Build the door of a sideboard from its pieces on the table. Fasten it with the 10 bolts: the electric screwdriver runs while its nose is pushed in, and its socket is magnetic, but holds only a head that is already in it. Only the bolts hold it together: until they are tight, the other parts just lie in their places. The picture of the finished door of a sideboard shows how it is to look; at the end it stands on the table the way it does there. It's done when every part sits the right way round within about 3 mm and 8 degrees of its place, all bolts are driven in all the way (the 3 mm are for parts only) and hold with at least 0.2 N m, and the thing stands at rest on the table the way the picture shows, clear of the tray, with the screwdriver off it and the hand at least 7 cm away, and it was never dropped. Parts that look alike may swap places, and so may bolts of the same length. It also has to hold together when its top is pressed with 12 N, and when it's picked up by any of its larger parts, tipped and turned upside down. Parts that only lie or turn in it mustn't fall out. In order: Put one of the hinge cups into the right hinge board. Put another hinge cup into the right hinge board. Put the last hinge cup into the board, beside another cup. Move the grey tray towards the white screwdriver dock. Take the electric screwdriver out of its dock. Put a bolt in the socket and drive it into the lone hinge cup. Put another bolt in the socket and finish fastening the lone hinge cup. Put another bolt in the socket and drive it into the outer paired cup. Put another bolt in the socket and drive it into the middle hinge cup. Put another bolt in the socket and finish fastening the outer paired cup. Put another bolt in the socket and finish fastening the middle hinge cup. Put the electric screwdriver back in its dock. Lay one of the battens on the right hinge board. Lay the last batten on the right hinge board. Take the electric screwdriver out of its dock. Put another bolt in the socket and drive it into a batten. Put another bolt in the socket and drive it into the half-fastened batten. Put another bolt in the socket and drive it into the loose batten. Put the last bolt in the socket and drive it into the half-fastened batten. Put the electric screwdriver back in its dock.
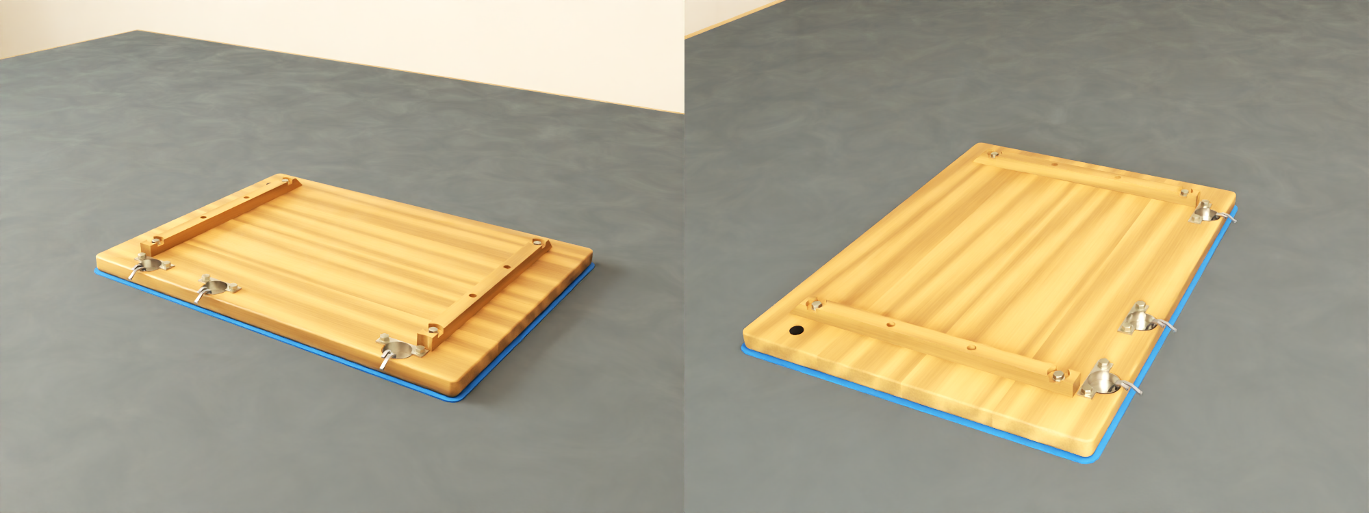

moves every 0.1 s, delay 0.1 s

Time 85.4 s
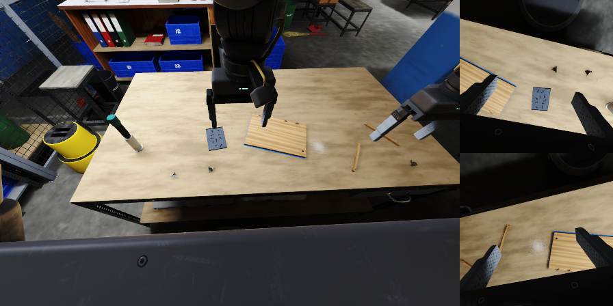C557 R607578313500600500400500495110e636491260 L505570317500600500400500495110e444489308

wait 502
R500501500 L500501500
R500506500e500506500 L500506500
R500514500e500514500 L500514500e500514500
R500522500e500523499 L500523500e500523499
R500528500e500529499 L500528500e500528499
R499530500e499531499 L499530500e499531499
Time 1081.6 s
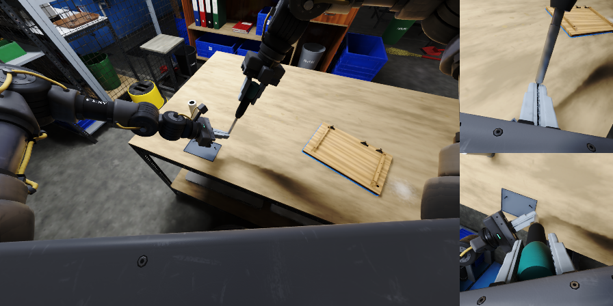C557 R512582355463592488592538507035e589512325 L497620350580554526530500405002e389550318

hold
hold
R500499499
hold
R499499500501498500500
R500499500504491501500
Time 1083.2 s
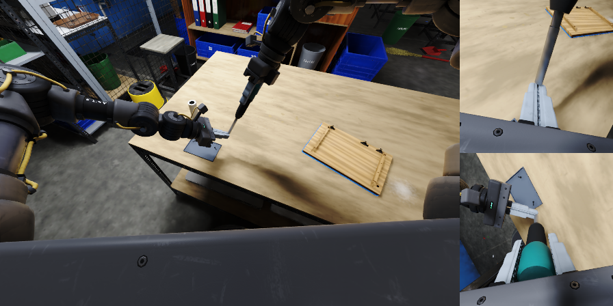C557 R512583355462592488556533576035e589508323 L497620350581553526530500405001e389550318

R499498499511475503500
R500498500510475503500
R501499501509476503500
R501499500507483502500
hold
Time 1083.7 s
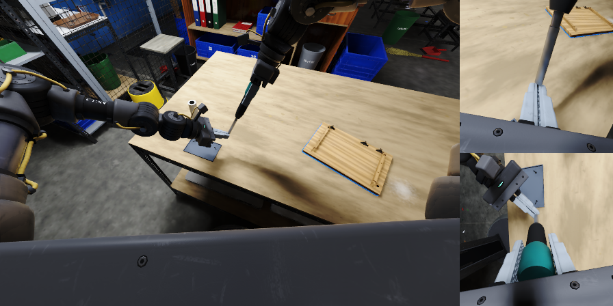C557 R512582355462592488516520597035e588505322 L497620350581553526530500405001e389550318

hold
hold
hold
hold
hold
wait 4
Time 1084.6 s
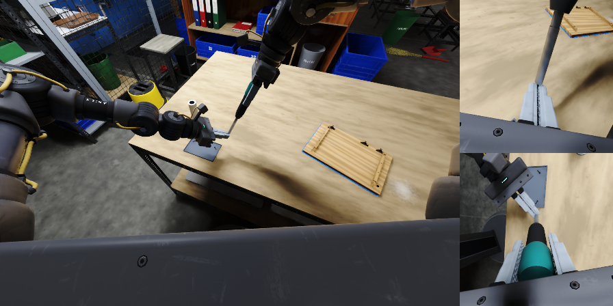C557 R512582355462592488510517598035e588505321 L497620350581553526530500405002e389550318

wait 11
L500500500500500500515
L500500500500500500508
hold
hold
hold
hold
hold
hold
R500498500 L499499499
R501497500 L497498499
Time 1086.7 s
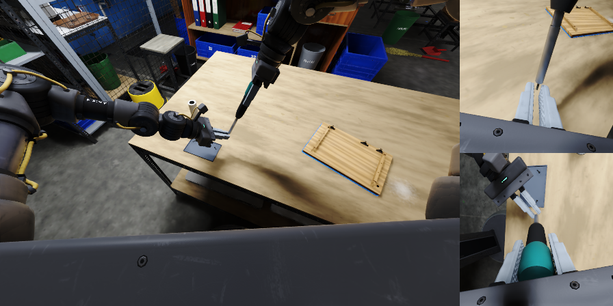C557 R512582355463592488510517598035e587504321 L497620350581553526530500405009e389550318

R502494500 L495497498
R503492500 L494496497
R506490500500501500500 L490496498499500502503
R511491500499504499500 L485498500498500506500
R520493499497508497500 L478502503495500512500
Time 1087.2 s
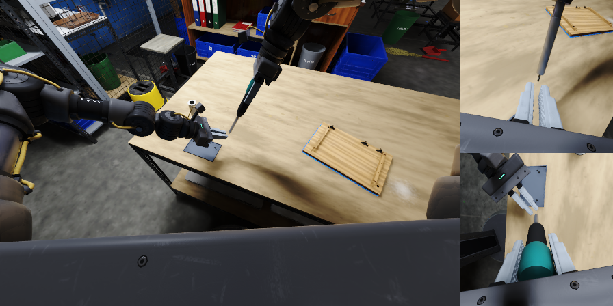C557 R514579355463592488511517598035e589502320 L494619349580555525530500405009e386547317

R531498497496513495500 L469507506492499521500e505468501
R542501495495518493500 L459512510489498529500
R550505494495523491500 L450518512487498536500
R556506493494526490500e528496484 L445522514486497540500e545465515
R558507493495527489500 L446524513486497540500e553480517
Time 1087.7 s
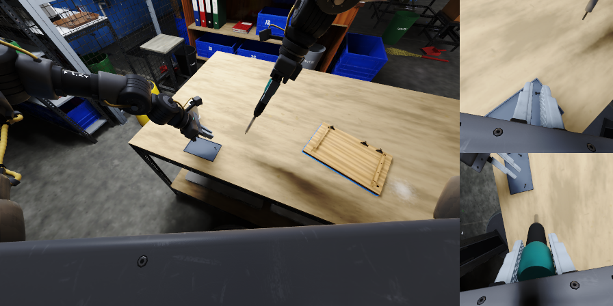C557 R533580353471595491541521589035e601501314 L474625354547587515533498406012e397530320

R557506492495527489500 L454523511488497535500e552497517
R556506492496528490500 L463520509491498528500e544507515
R555506492497528491500 L476516505494498519500e530513511
R555505492498528491500 L488511502497499511500
R556506492499528490500 L495507500e507511504
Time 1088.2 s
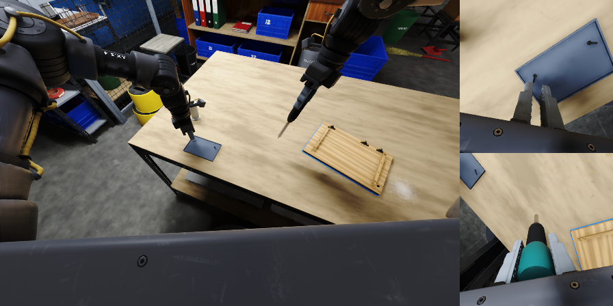C557 R561584349484599496580516558035e615501305 L456634358502600500538500407012e414531326

R555506492500528491500 L498503500
R552507493500527491500
R546509493500524493500
R536510495500518494500
R524512497501512496500
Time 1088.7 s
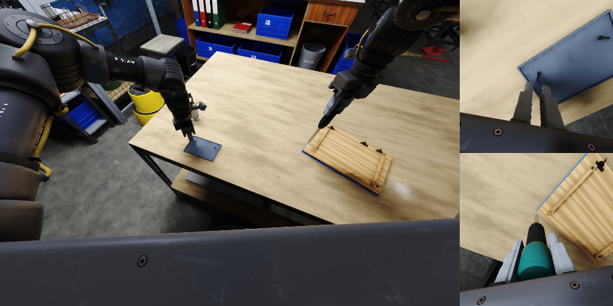C557 R587589346497600499599503516035e626506298 L455636358500600500537500407012e414534326

R513511499500507498500
R505509499500503499500
R501506500
R500504500
R500502500
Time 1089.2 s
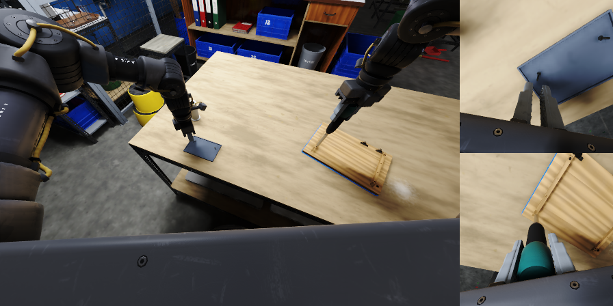C557 R592594345500600500600500507035e628508298 L455636358500600500537500407012e414534326

hold
hold
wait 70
R499500500 L501501500
R499502501 L504503501
R499505501 L507507502
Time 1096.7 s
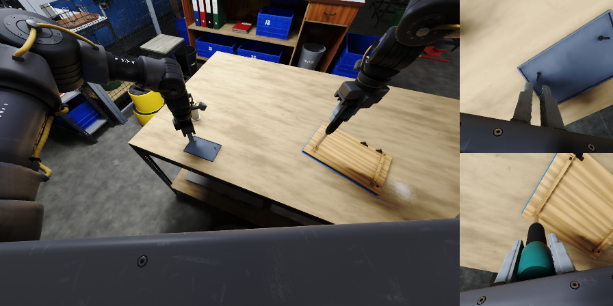C557 R592594346500600500600500507035e628509298 L455636358500600500537500407012e414534326

R500506501 L509510504
R500506500 L508510504
R500505500 L505508502
R500503500e499500500 L502507500
R499502500 L500508499
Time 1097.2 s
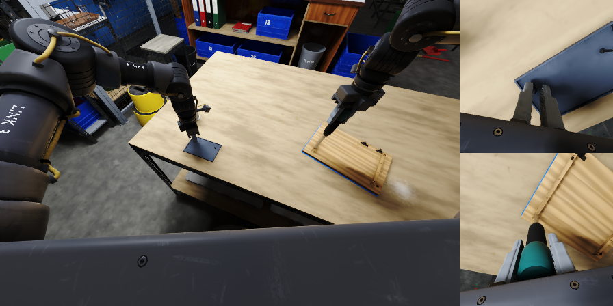C557 R592598346500600500600500507035e628510299 L459641360500600500537500407012e418538328

R499501499 L500507500
L500504500
L500502500
R500499500
hold
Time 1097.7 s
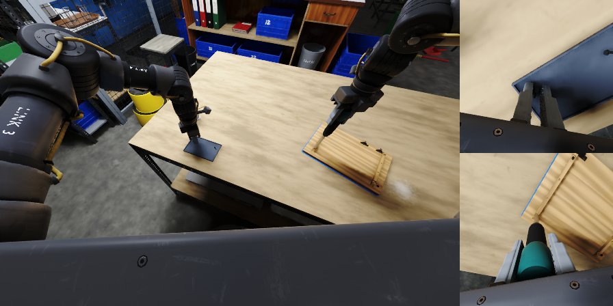C557 R592598346500600500600500507035e628510300 L459642360500600500537500407012e418539328

hold
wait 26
L500502500500500500488
R500500500
R500502500
R500503500
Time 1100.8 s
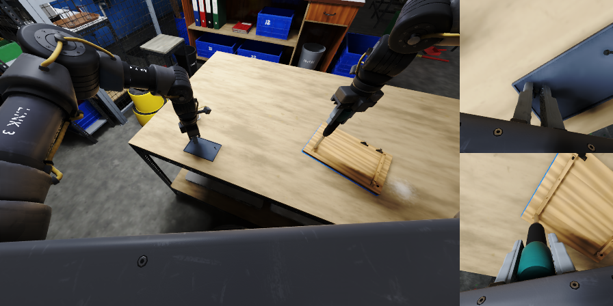C557 R592598346500600500600500508035e628510300 L459642360500600500537500407012e418539328

R500504500
R499504500
R499504500
R500505500
R500505500
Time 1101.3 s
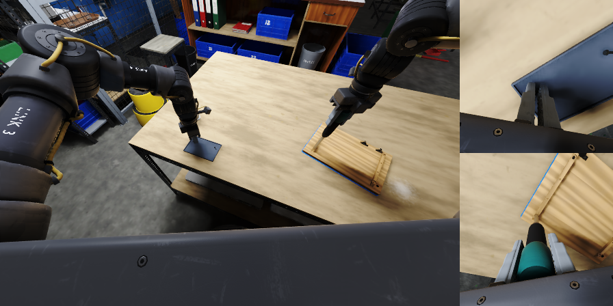C557 R592600346500600500600500507035e628511300 L459642360500600500537500407006e419539328

R500505500
hold
hold
hold
hold
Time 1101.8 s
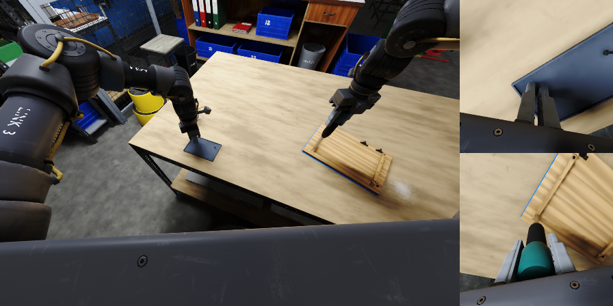C557 R592600346500600500600500507035e628511301 L459642360500600500537500407006e419539328

hold
hold
hold
hold
hold
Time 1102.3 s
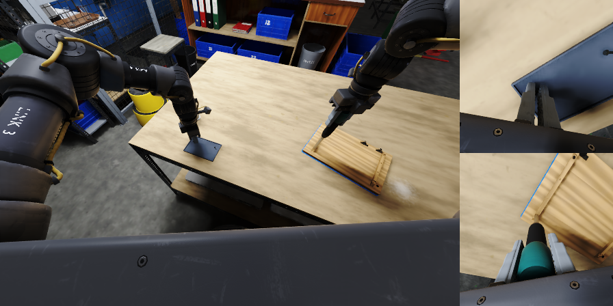C557 R592600346500600500600500507035e628511301 L459642360500600500537500407006e419539328

hold
L500500500
L500498500
R500504499 L501495498
L503492495
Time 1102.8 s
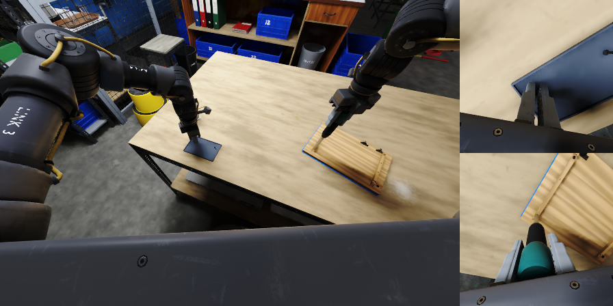C557 R592600346500600500600500508035e628511300 L459642360500600500537500407006e418538328

R500504499 L505495494
L505502494
R500504500 L503506496
R500504500 L501507498
hold
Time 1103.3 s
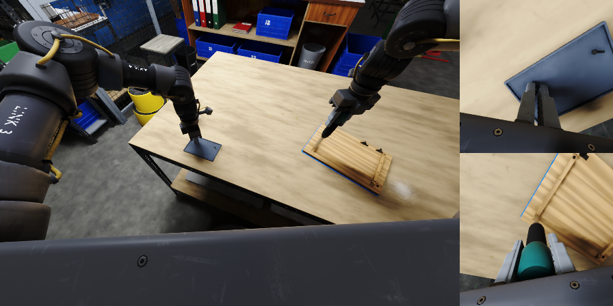C557 R592601346500600500600500507035e628511300 L461642357500600500537500407006e419539328

R500504499 L500502500500500500514
L501500500500500500506
hold
R500504500
hold
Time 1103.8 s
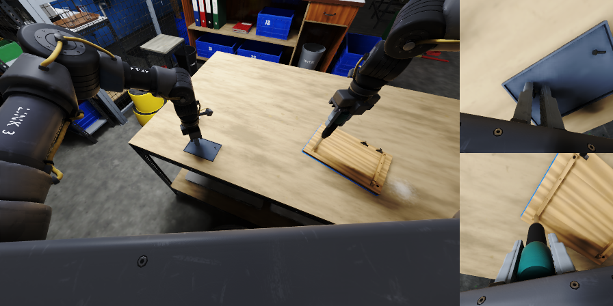C557 R592601346500600501600500507035e628512300 L461642357500600500537500407012e419539328

hold
R500504499
L500499500
L500496500500500500497
R500504500 L498492499500500500505
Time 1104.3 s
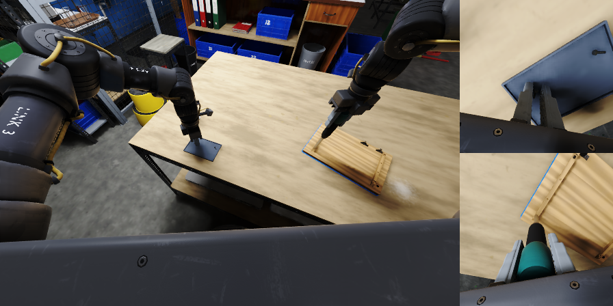C557 R592601346500600501600500507035e628512301 L461642357500600500537500407012e419539328

L495489498
R500504500 L492489497
L491491497
L492494498
hold
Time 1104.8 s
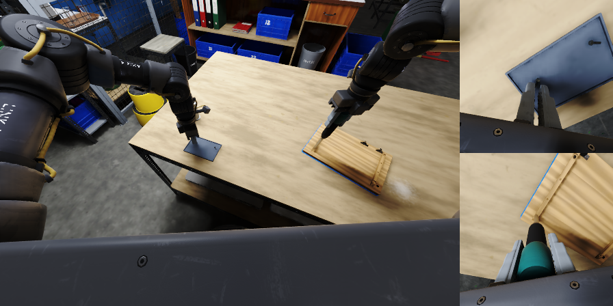C557 R592601346500600500600500507035e628512301 L458638356500600500537500407007e415535327

hold
hold
hold
hold
hold
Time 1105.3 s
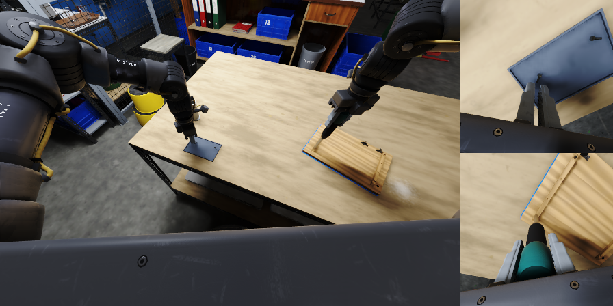C557 R592601346500600500600500508035e628512301 L457637356500600500537500407007e414535327

hold
hold
hold
hold
hold
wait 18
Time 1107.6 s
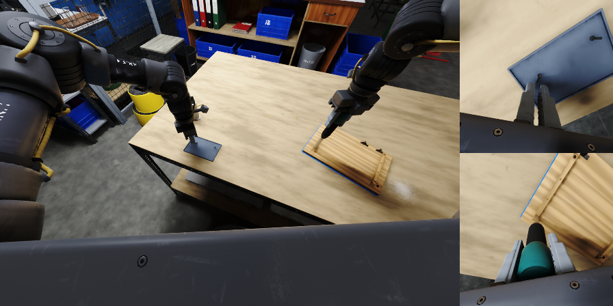C557 R592601346500600500600500508035e628512301 L457637356500600500537500407007e414535327

hold
hold
hold
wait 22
L501501500500502500500
R500501500 L501504500500505500500
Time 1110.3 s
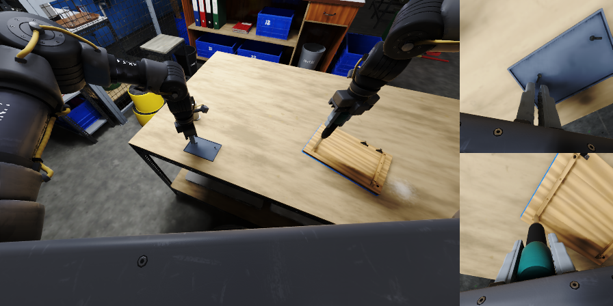C557 R592601346500600500600500507035e628512301 L457637356500600500537500407007e414535327

R500498500 L501508500500507500500
R500495500 L501509501500506500500
R500494499 L501509501500504500500
R500490499 L501508500
R499488499 L500507499
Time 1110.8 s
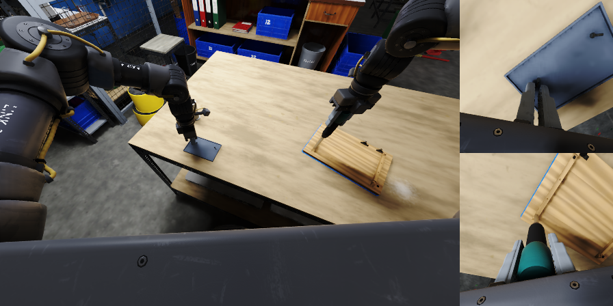C557 R592600346500600500600500507035e628511299 L458641356500600500529500404007e415537327

R499489499 L499505499
R499491500 L499504500
R500492500
R500494500
hold
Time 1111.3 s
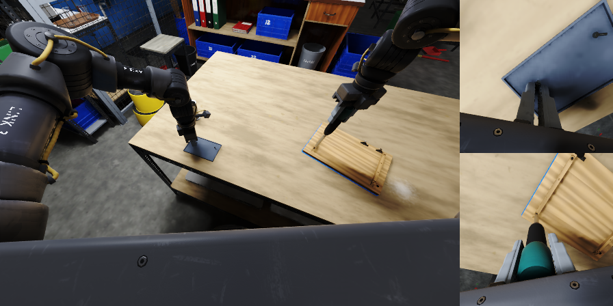C557 R592595346500600500600500507035e628509299 L458642356500600500529500404007e415538327

hold
hold
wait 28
L500501500500500500493
hold
hold
